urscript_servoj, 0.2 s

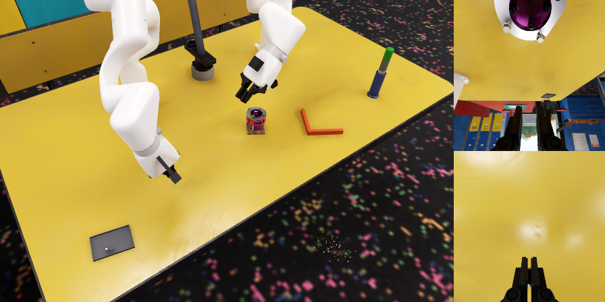R joints 16 13 -38 125 31 56 -44, 496 -426 867, 0 33 -95, 4 -94 -33, 4. L joints 34 4 9 130 71 32 75, 406 -84 947, 0 -71 -71, 100 0 0, 19. Camera 1148 -681 1674, -56 40 -73, 57 82 1
servoj([0.2863, 0.2300, -0.6589, 2.1784, 0.5461, 0.9859, -0.7630]) # right
rq_move(244) # right
servoj([0.5986, 0.0644, 0.1541, 2.2738, 1.2405, 0.5660, 1.3107]) # left
rq_move(201) # left

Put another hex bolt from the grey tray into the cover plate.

servoj([0.3536, 0.1372, -0.6493, 2.2688, 0.5759, 0.9848, -0.4339]) # right
rq_move(255) # right
servoj([0.5990, 0.0636, 0.1542, 2.2746, 1.2391, 0.5652, 1.3122]) # left
rq_move(203) # left
